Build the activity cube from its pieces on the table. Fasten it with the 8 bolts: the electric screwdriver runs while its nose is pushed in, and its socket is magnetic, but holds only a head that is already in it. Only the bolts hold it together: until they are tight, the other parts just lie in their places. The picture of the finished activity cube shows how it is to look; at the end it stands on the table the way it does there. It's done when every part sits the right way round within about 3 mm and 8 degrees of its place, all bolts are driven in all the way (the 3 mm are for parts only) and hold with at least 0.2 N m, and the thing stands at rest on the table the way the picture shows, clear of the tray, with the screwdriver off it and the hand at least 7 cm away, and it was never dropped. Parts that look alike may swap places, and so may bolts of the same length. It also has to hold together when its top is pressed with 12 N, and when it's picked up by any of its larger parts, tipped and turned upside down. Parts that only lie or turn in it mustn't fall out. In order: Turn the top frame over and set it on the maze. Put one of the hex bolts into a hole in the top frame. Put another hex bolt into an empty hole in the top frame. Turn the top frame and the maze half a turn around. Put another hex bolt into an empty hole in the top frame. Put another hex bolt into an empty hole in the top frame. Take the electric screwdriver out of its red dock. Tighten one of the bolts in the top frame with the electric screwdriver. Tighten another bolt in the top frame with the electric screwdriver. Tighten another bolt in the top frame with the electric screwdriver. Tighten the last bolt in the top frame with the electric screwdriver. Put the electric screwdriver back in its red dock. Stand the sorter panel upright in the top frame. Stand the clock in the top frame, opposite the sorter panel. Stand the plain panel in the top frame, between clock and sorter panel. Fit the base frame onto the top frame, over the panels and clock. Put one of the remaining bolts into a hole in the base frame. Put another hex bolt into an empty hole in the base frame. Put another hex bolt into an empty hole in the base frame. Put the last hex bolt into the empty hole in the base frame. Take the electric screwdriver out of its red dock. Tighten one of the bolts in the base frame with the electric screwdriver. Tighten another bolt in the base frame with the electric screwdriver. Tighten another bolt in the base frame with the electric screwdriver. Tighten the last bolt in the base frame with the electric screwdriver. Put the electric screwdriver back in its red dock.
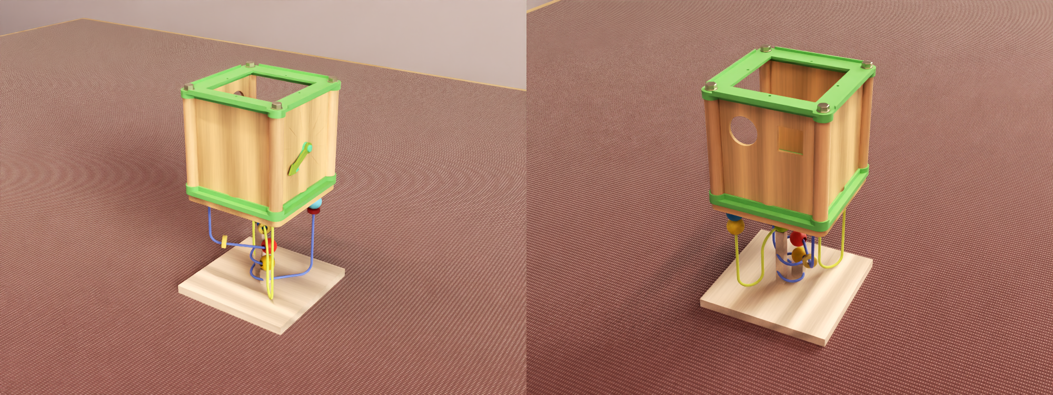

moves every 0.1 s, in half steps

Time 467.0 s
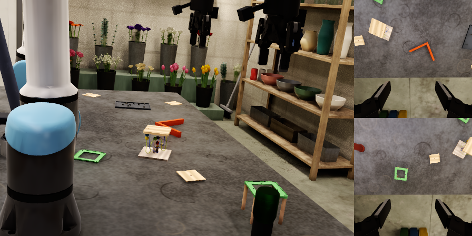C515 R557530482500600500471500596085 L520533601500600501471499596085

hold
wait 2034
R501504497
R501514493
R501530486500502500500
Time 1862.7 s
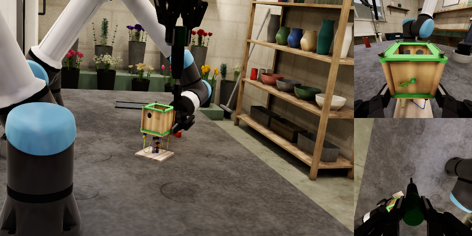C515 R504520487500600499421499438035 L497591549457526413410500544074

R461492601503464501500
R460494603503464501500
R462496607503464501500
R462498607501464502500
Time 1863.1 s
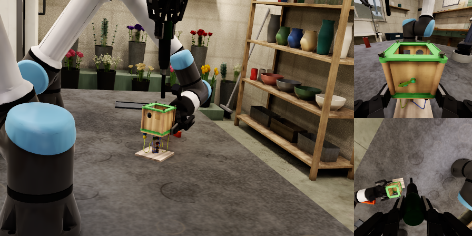C515 R495519512500600499443499418035 L497591549457526413410500544074

R459498606501464502500
R461500605503464501500
R464502597503464501500
R469512585503468501500
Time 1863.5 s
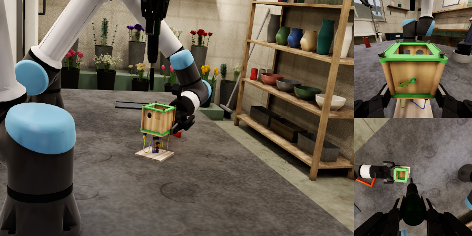C515 R486519534501600499468499405035 L497591549457526413410500544074

R475522568503476501500
R484530543503486501500
R493534524503492501500
R499528510
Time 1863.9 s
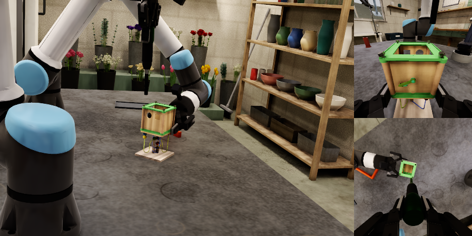C515 R483526542500600500477500403035 L497591549457526413410500544074

R500520504
R501508502500500500500
hold
hold
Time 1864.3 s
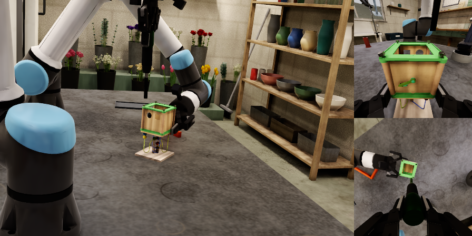C515 R483528542500600500477500403035 L497591549457526413410500544074

hold
hold
hold
hold
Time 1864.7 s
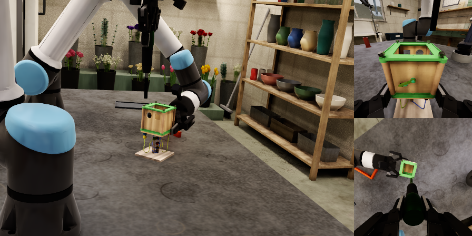C515 R483528542500600500477500403035 L497591549457526413410500544074

hold
hold
hold
hold
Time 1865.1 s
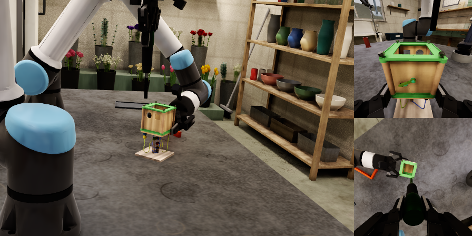C515 R483528542500600500477500403035 L497591549457526413410500544074

hold
hold
hold
hold
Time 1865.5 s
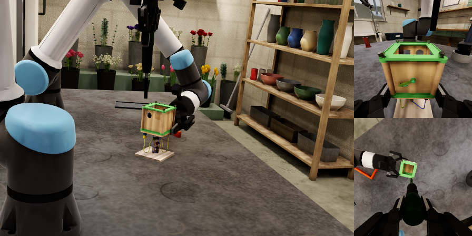C515 R483528542500600500477500403035 L497591549457526413410500544074

hold
hold
hold
hold
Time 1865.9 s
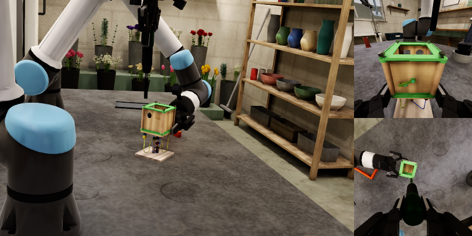C515 R483528542500600500477500403035 L497591549457526413410500544074

hold
hold
hold
hold
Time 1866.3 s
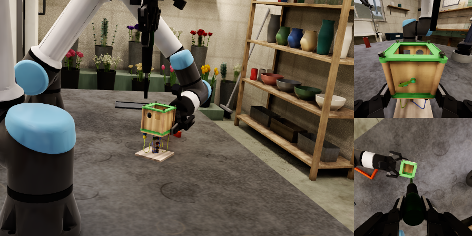C515 R483528542500600500477500403035 L497591549457526413410500544074

hold
hold
hold
hold
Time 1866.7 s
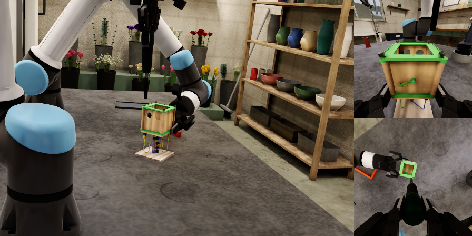C515 R483528542500600500477500403035 L497591549457526413410500544074

hold
hold
hold
hold
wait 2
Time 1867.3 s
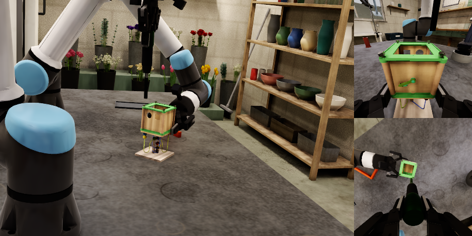C515 R483528542500600500477500403035 L497591549457526413410500544074

hold
hold
hold
hold
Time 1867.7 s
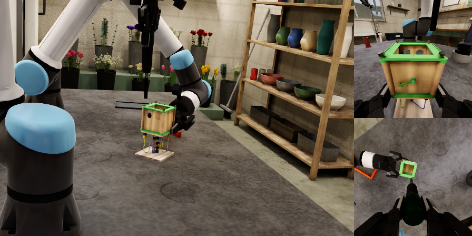C515 R483528542500600500477500403035 L497591549457526413410500544074

hold
hold
hold
hold
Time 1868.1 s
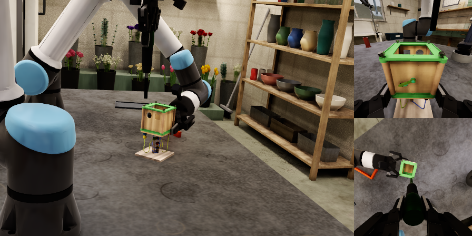C515 R483528542500600500477500403035 L497591549457526413410500544074

hold
hold
hold
hold
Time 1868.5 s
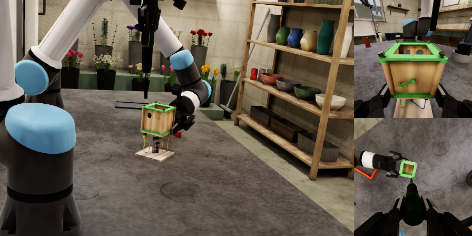C515 R483528542500600500477500403035 L497591549457526413410500544074

hold
hold
hold
hold
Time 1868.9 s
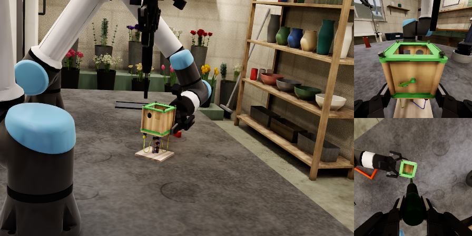C515 R483528542500600500477500403035 L497591549457526413410500544074

hold
hold
hold
hold
